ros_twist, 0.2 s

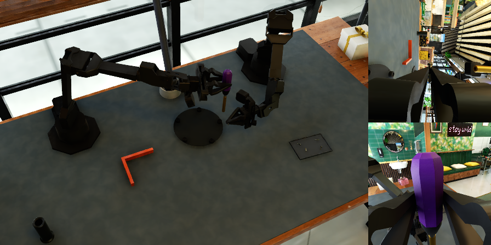R 379 57 360, 36 93 -12, 93 -36 0, 30. L 375 83 139, 3 -100 0, 0 0 100, 2. Camera 1222 -504 1310, -59 28 -76, 43 90 0

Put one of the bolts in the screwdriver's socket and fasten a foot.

right_twist: {linear: {x: 0.000, y: 0.001, z: 0.002}, angular: {x: 0.00, y: 0.00, z: 0.00}}
right_gripper: {position: 0.020}
left_twist: {linear: {x: -0.001, y: 0.001, z: -0.002}, angular: {x: 0.00, y: 0.02, z: 0.01}}
left_gripper: {position: 0.000}
